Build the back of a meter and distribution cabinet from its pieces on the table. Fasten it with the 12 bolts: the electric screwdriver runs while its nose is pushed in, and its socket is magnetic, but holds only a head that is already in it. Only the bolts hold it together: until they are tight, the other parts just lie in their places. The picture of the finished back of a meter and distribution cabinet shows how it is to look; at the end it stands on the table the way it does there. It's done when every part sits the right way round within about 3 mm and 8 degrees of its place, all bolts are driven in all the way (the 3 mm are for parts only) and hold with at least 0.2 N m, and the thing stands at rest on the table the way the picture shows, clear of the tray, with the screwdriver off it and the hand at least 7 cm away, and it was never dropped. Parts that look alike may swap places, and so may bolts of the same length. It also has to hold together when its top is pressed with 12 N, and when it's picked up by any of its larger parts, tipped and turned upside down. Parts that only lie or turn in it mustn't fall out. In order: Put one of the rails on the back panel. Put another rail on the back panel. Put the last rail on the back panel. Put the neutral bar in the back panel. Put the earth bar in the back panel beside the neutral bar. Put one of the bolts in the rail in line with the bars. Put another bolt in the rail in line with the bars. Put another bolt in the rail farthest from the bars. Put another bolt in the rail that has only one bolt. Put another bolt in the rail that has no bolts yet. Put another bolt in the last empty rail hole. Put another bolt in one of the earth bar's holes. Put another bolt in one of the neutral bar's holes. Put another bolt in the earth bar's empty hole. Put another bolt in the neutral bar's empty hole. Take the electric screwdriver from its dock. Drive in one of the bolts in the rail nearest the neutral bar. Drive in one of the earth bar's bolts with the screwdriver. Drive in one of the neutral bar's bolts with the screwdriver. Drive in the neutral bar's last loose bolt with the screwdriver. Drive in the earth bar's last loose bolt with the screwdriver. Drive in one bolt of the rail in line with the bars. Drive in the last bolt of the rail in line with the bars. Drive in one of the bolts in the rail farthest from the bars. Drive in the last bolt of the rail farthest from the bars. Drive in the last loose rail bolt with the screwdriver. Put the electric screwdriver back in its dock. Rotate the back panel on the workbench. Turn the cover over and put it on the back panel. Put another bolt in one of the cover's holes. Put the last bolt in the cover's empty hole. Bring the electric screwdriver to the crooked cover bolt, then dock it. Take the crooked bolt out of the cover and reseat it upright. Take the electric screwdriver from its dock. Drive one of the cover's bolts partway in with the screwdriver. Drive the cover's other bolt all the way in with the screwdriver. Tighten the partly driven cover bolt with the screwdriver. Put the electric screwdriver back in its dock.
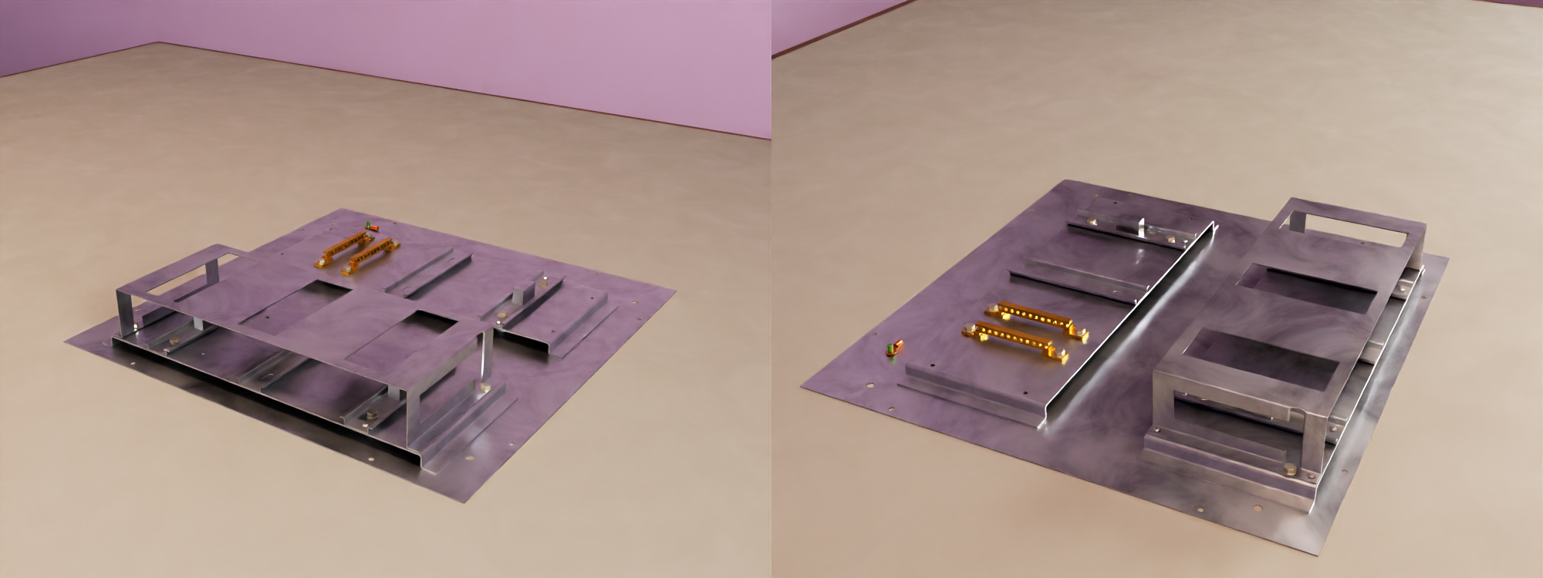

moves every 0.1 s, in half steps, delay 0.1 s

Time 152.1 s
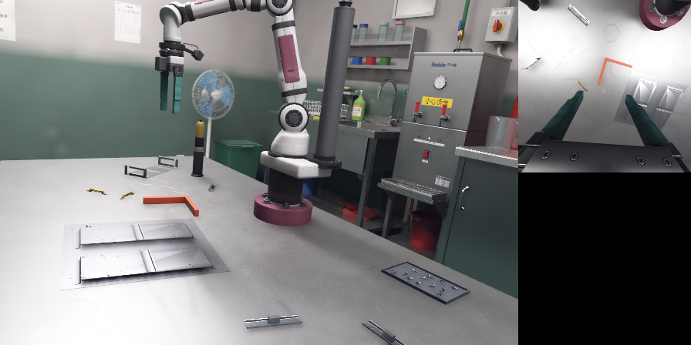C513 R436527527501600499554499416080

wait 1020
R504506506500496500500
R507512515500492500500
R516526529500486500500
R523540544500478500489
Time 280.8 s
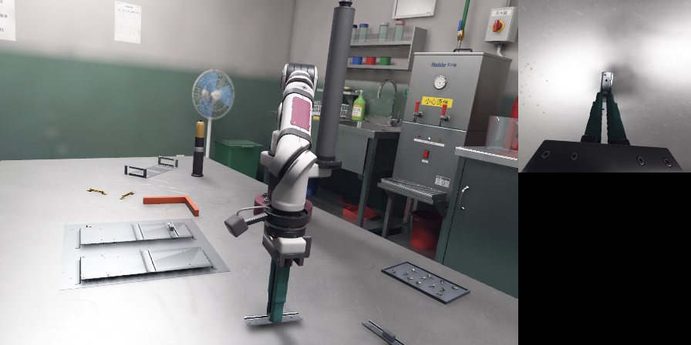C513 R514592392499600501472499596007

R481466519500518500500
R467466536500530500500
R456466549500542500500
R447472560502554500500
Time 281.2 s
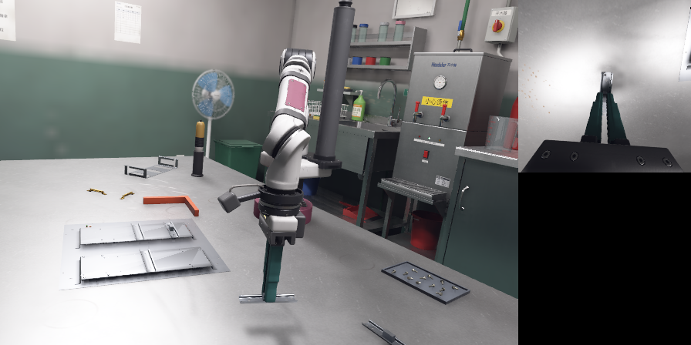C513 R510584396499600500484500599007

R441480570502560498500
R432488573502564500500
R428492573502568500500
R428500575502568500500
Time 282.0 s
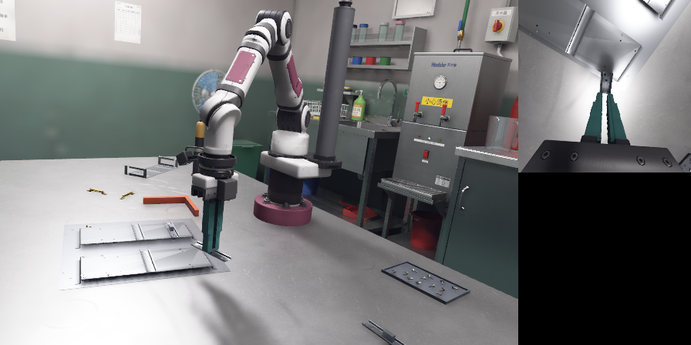C513 R482580425500600500571500571007

R452528555502548500500
R465526538502532502500
R481520519502518502500
R491512507
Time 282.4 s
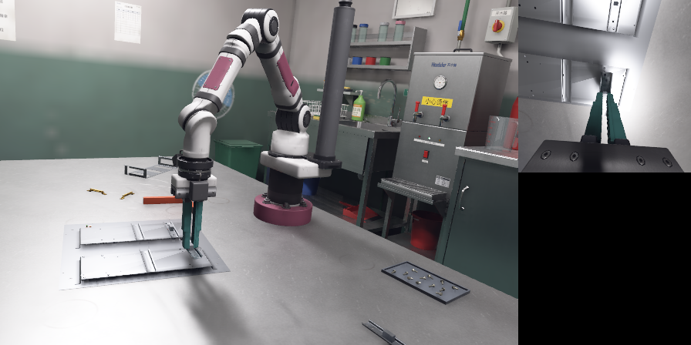C513 R471585436501600500591499542007

R496506504
hold
R500502500
hold
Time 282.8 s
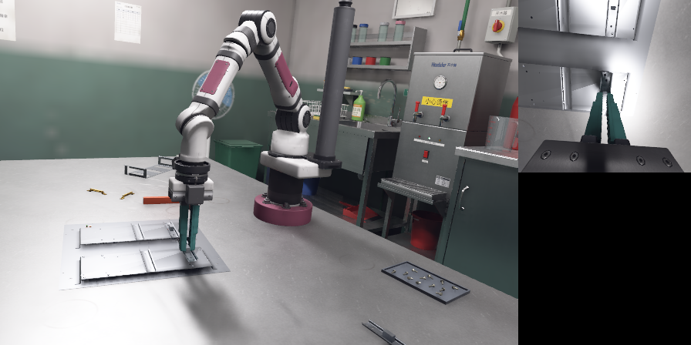C513 R470587437500600501592499539007

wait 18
R500502500
R500506500
R500508500
R500508500
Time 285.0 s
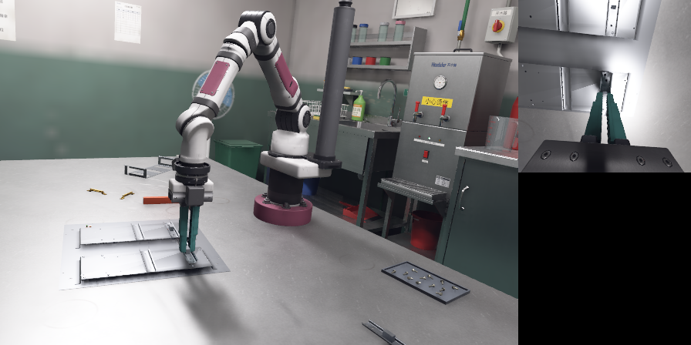C513 R470588437500600501592499539007

R498508500
R498508500
R500506500
R500504500
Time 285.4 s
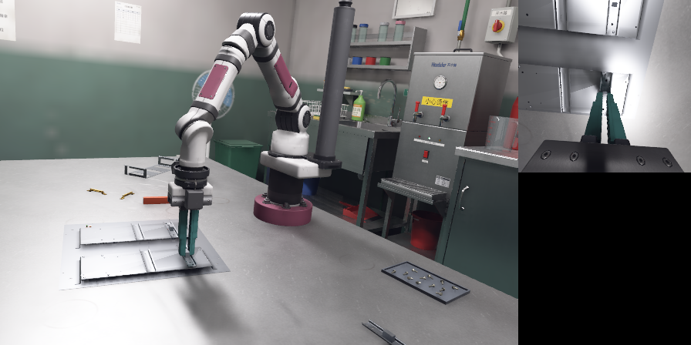C513 R470590437500600501592499539007

hold
R500502500
hold
R500502500500500502500
hold
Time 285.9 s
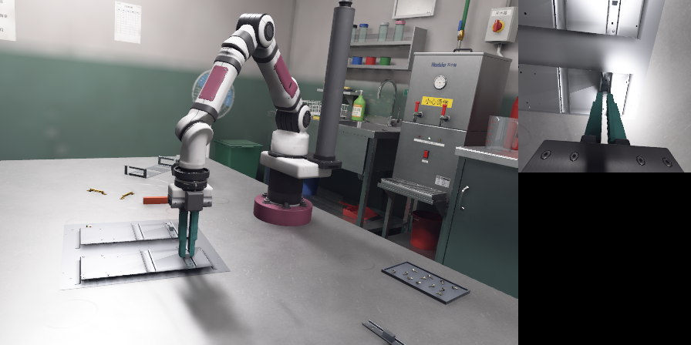C513 R470590437500600501592500539007

hold
hold
hold
R500502500500500500513
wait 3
